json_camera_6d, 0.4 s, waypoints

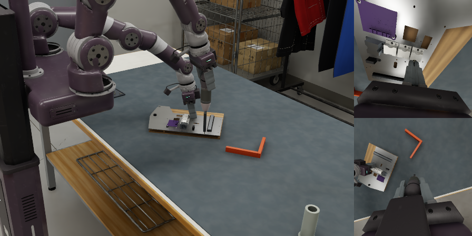R 104 -115 1444, 23 79 56, 44 43 -79, 36. L 70 -12 1834, 20 88 42, 8 -44 89, 2. Base. Camera 845, 2 -89 -45
{"right": {"position": [0.104, -0.115, 1.444], "rotation": [0.867, -0.431, 0.250, 0.441, 0.429, -0.789], "gripper": 0.036}, "left": {"position": [0.070, -0.012, 1.834], "rotation": [-0.977, 0.143, 0.159, 0.080, -0.444, 0.893], "gripper": 0.002}, "base": [0.000, 0.000, 0.000]}

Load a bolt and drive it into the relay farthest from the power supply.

{"right": {"position": [0.104, -0.117, 1.443], "rotation": [0.869, -0.427, 0.252, 0.441, 0.434, -0.786], "gripper": 0.027}, "left": {"position": [0.070, -0.019, 1.831], "rotation": [-0.977, 0.142, 0.157, 0.080, -0.441, 0.894], "gripper": 0.000}, "base": [0.000, -0.001, 0.000]}
